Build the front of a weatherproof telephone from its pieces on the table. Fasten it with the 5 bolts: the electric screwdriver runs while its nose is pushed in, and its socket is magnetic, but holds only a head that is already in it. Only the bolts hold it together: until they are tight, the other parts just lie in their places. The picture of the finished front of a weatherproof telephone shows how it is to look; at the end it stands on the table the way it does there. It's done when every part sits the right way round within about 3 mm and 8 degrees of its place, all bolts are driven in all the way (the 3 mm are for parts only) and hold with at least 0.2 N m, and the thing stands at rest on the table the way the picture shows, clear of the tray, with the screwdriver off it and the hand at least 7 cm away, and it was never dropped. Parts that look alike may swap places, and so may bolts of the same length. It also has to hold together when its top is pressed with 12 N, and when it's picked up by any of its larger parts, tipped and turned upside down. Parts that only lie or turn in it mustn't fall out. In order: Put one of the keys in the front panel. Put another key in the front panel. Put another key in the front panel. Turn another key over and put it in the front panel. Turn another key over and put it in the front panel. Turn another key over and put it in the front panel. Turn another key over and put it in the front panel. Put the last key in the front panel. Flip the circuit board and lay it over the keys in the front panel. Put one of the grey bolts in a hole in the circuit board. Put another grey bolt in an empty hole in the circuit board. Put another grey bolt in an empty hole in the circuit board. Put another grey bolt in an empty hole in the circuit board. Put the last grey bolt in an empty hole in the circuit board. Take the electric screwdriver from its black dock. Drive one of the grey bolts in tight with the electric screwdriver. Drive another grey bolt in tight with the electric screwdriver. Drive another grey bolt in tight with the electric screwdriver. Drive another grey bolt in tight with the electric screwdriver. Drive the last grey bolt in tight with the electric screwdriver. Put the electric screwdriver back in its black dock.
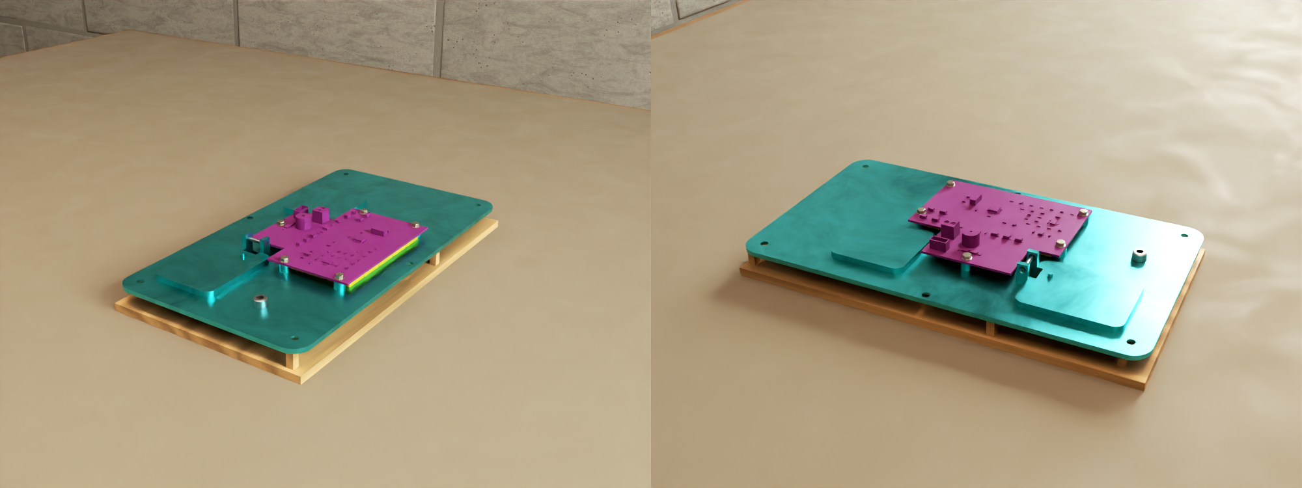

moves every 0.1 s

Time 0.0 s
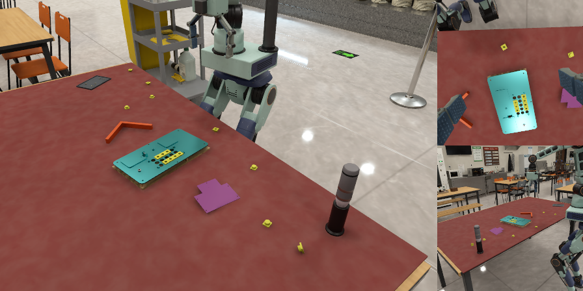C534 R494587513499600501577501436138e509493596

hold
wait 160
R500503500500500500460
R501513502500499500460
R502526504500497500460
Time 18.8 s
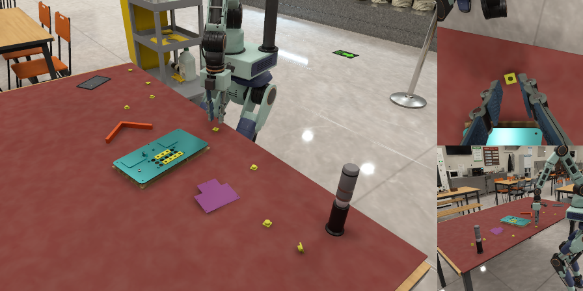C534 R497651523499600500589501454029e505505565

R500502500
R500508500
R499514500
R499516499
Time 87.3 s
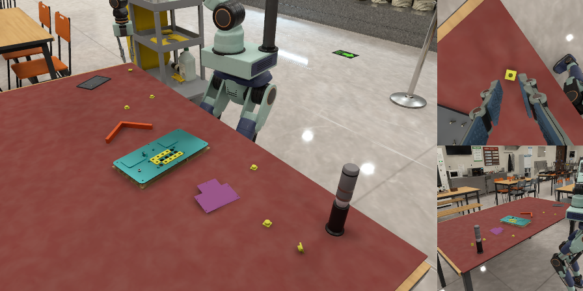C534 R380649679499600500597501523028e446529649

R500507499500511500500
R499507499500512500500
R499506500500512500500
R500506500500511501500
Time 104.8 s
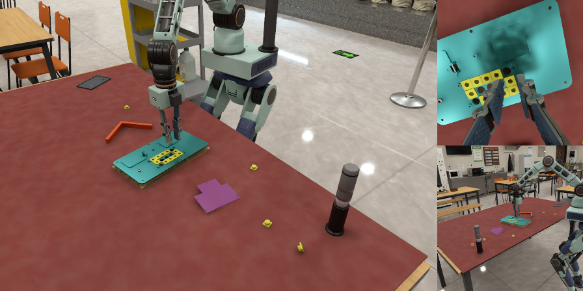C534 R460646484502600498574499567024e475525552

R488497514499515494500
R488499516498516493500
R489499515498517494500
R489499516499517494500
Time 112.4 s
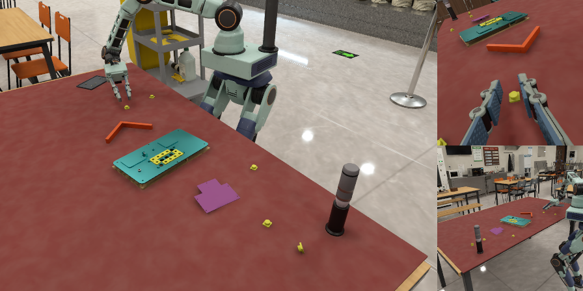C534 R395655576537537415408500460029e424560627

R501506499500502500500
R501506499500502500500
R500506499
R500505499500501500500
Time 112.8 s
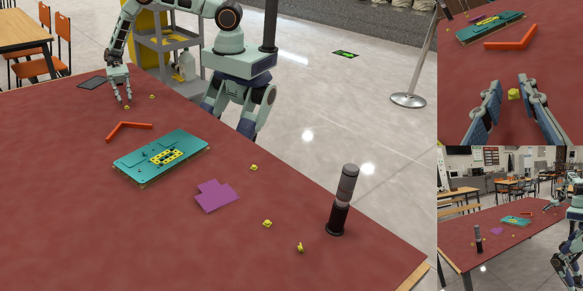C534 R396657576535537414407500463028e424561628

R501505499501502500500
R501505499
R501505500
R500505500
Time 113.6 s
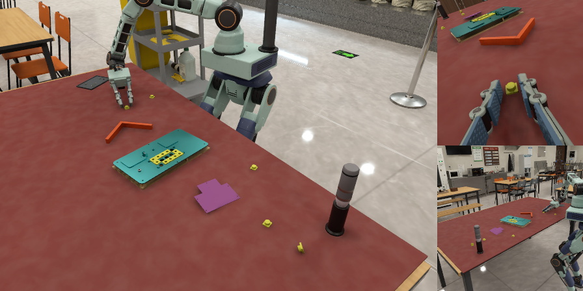C534 R396662575533538413406501465029e423563628

R500505500
R500500500
hold
hold
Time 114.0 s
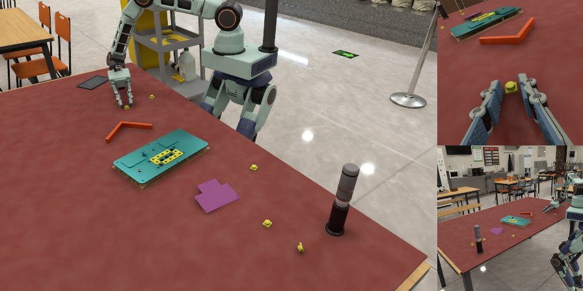C534 R396662575533537413406500465029e423563628

hold
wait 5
R500500500500500500484
hold
hold
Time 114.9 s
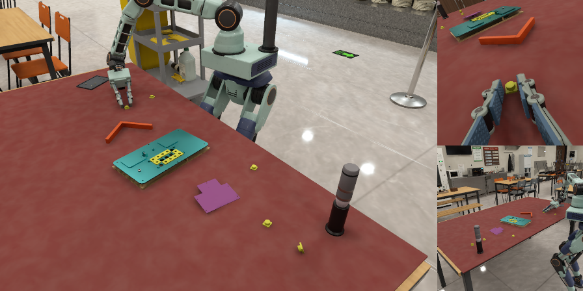C534 R396662575533538413406501465019e423563628

hold
hold
hold
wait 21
R501494499502499501500
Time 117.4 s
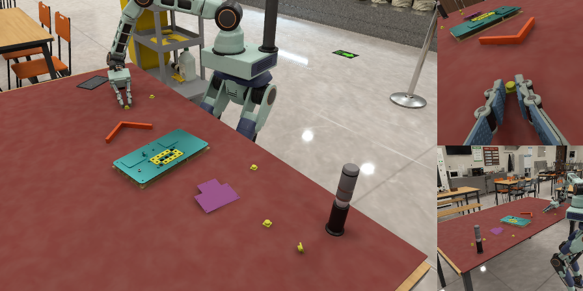C534 R396662575533538413406501465018e423563628

R502488498504499503500
R505488495509499505500
R508493493513498507500
R509496492515497508500
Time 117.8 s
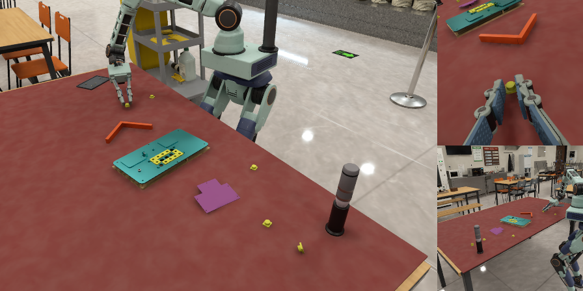C534 R399658573531550419407498464018e426550623

R509498493515496508500
R509498493515497509500
R510498493515497509500
R510498492515497508500
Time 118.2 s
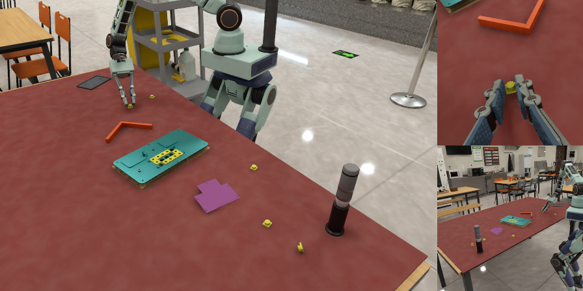C534 R403657570526571434409494459018e433534612

R509498492515497508500
R509498492516497508500
R510498491516497508500
R510499491515498509500
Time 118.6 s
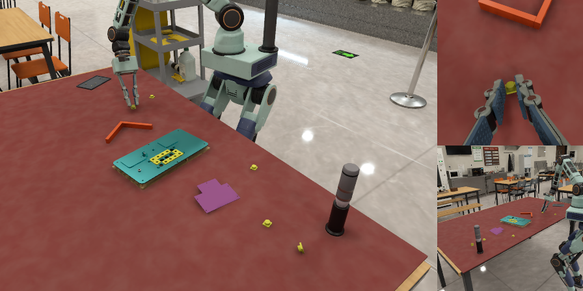C534 R407656566518587454412494453018e443522599

R510499491515498509500
R509499492515497508500
R509499492516497508500
R509499492516497508500
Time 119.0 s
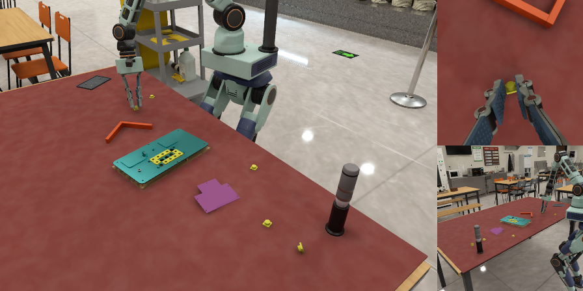C534 R411656562507597476415493449018e455515586

R509499491515497509500
R510501491515498509500
R510501491516498509500
R511501491516497508500
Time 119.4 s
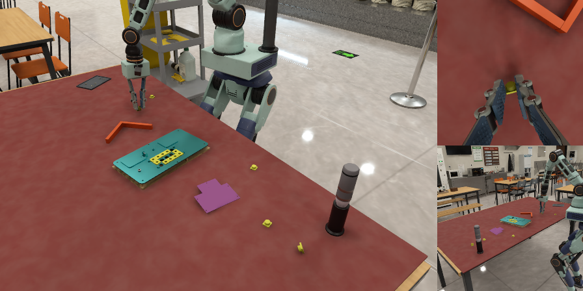C534 R416656558494600498417494444018e469514569

R510502492516497508500
R510502492516498509500
R510501492515498509500
R510501493515497509500
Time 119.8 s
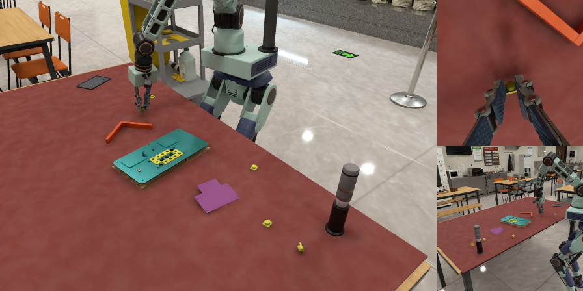C534 R420657555481596520420497440018e488521550

R509502492516497509500
R508503493515498508500
R507504494512498507500
R506507497508498505500
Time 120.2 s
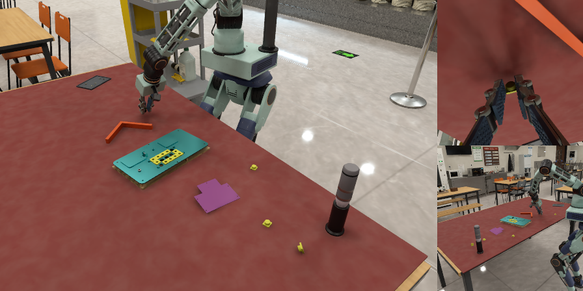C534 R424658552469587539423501437018e508535536

R503509499
R501507500
hold
R500501500500500500500
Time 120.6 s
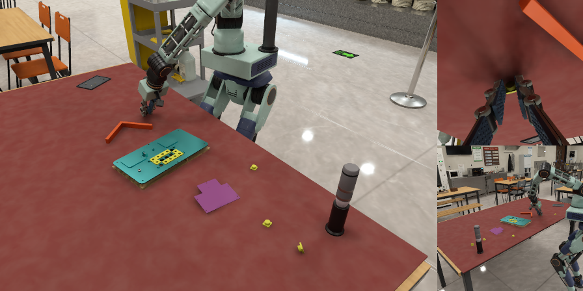C534 R425661551467585541423501436018e510539533

R500500500
hold
hold
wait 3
R500500500500500500515
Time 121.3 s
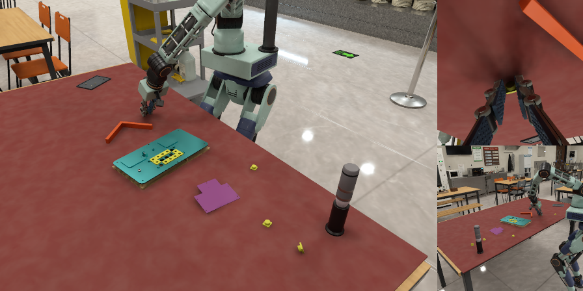C534 R425661551467585542423501436018e510539533

R500500500500500500511
hold
hold
R500499500498500499500
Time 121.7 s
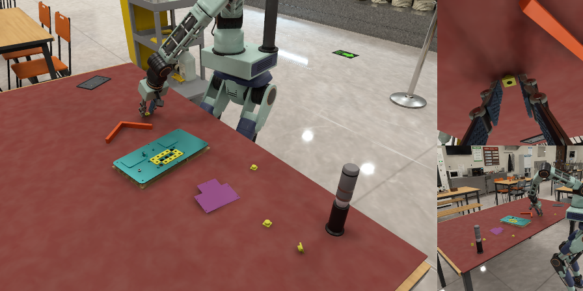C534 R425661551467585542423501436029e510539533

R499496501496500496500
R498495502492500493500
R498497503489500490500
R498498503487500489500
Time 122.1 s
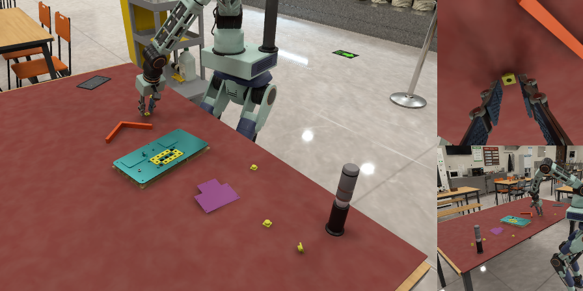C534 R424659552475592532423502436029e500529540

R498498502486500488500
R498498502485500488500
R497498503486500488500
R498498504486500488500
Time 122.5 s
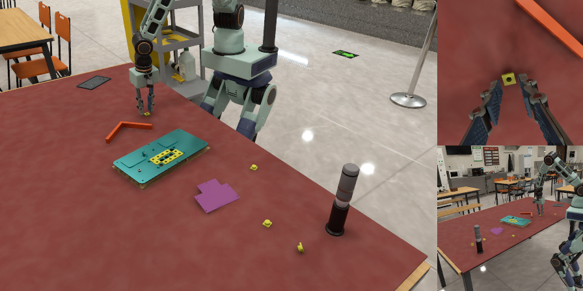C534 R423658553492599512424502436029e480518557

R497499503485501488500
R497499503486501488500
R498499503486500488500
R498499503485500488500
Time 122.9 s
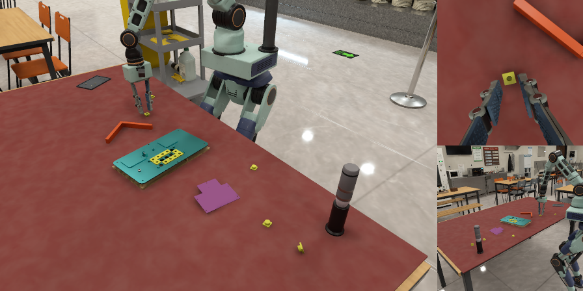C534 R422658554510599491424502436029e463515573

R498500503485500488500
R497501503486500488500
R498502503486500488500
R497502503485500488500
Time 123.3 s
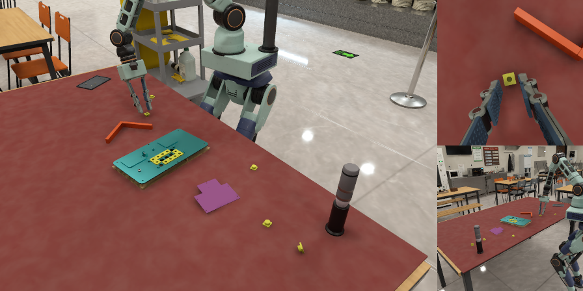C534 R421658556527591470424501435029e450520586

R497502503485500488500
R497502503486500488500
R497501503486501489500
R497502503486501489500
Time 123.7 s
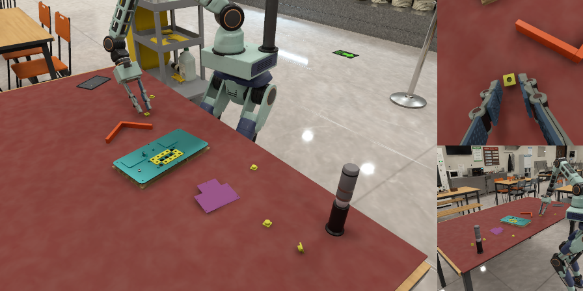C534 R419658557542577452424501435029e437530597

R498503503486500488500
R498503503486500488500
R498503502486500489500
R498503503486500489500
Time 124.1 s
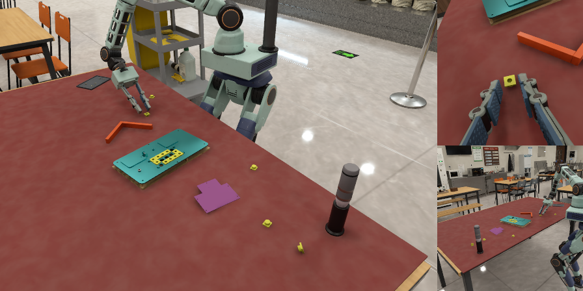C534 R418659559554556438424501435029e428546606

R499503502486501489500
R499503502488501490500
R499503502491500493500
R499502501495500496500
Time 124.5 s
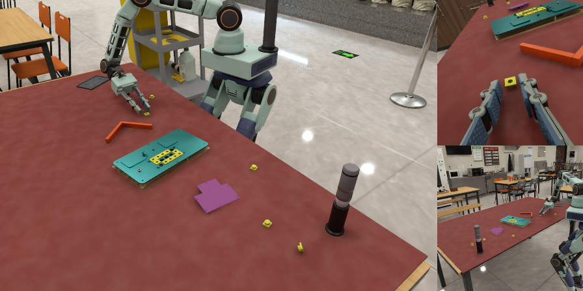C534 R418660560561536429424500435029e422561613

R500501500498500498500
hold
hold
hold
hold
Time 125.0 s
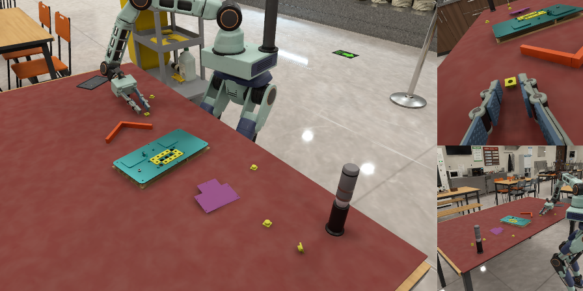C534 R418661560562533429424500435029e422563613

hold
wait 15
R499491500
R499479499501500501500
R499474499505500504500
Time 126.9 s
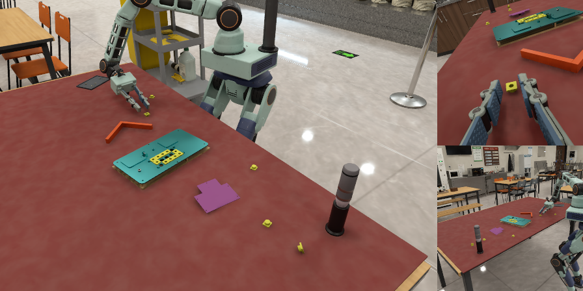C534 R417656560561534429424500435029e423559613

R501475499509500507500
R502482498512500510500
R502491497513500511500
R502496497514500511500
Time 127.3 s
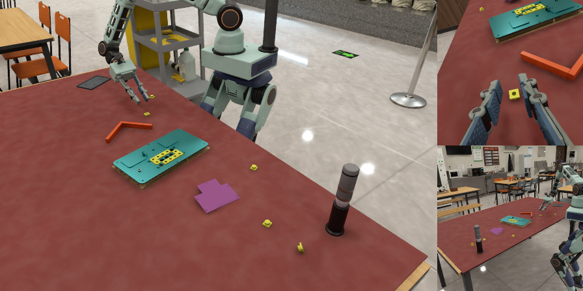C534 R418649558555554436424500435029e431539607

R503497498514500511500
R503497497514500511500
R503498497514500511500
R503498497514500511500
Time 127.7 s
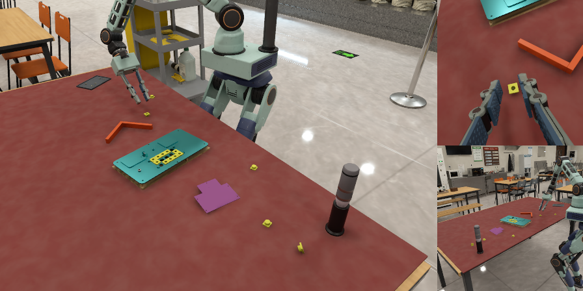C534 R419648557543574449423501436029e441525599

R503498497514500511500
R504499496514500511500
R504499496514500511500
R503498496514500511500
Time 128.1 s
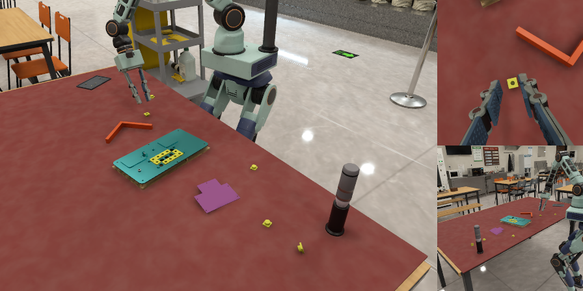C534 R421647556529590466423501436029e454515590

R503499496514500511500
R503500496514500511500
R503500497513500511500
R504500497513500511500
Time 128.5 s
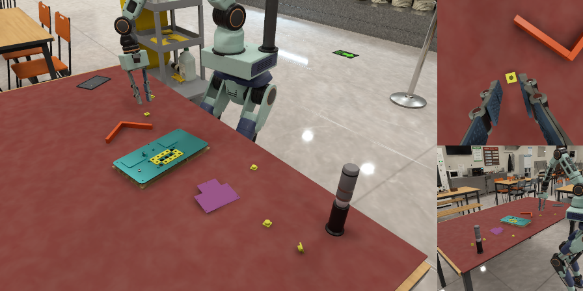C534 R423647554513598486422501437029e466509581

R504502496513500510500
R502508497510500508500
R501516498506500505500
R500514500
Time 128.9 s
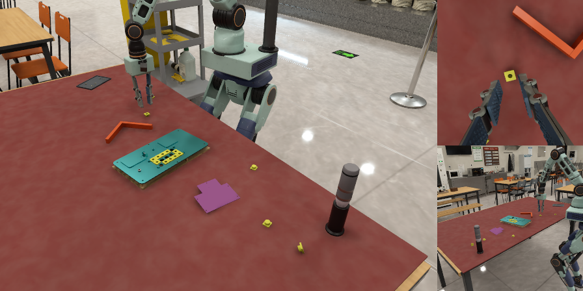C534 R424651553501600500422501437029e473510571

R500506500
hold
hold
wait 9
R500501500
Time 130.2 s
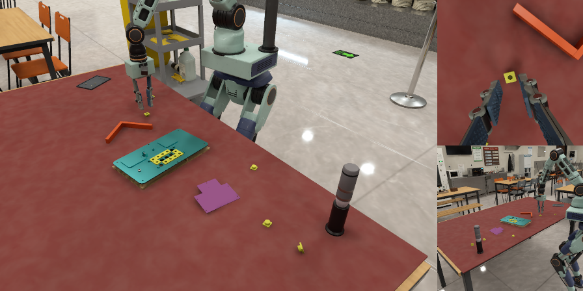C534 R424652553501600500422501437029e473511571

R500507500
R501513501
R500515501
R500513501500501500500
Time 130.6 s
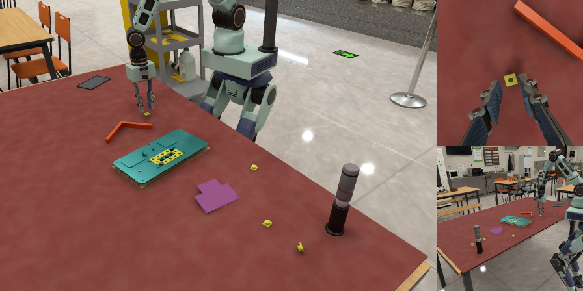C534 R424657553501600501422501437029e470514569

R500510500
R500507500
R499505500
hold
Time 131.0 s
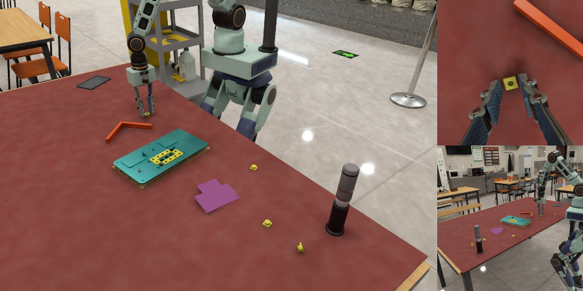C534 R424660553501600501422501438029e468516568

R500501500
R500500500500500500484
hold
R500500500
